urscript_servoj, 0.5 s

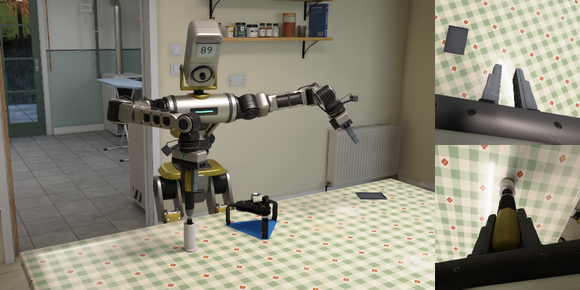R joints 102 33 -102 75 -79 87 -80, 536 -191 216, 0 0 -100, -86 -52 0, 29. L joints 133 78 -123 107 -115 98 -91, 423 510 301, 22 54 -81, 92 -39 -1, 19. Torso joints 392. Base. Camera 1985 -624 703, -92 33 -23, 34 94 0
servoj([1.7763, 0.5696, -1.7795, 1.3119, -1.3802, 1.5232, -1.3951]) # right
rq_move(187) # right
servoj([2.3229, 1.3645, -2.1381, 1.8681, -2.0135, 1.7172, -1.5880]) # left
rq_move(212) # left
set_torso([0.392])
set_base([0.000, 0.000, 0.0000])

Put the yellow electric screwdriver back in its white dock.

servoj([1.7244, 0.5729, -1.7932, 1.3209, -1.4121, 1.4697, -1.3885]) # right
rq_move(255) # right
servoj([2.3236, 1.3672, -2.1381, 1.8708, -2.0156, 1.7159, -1.5880]) # left
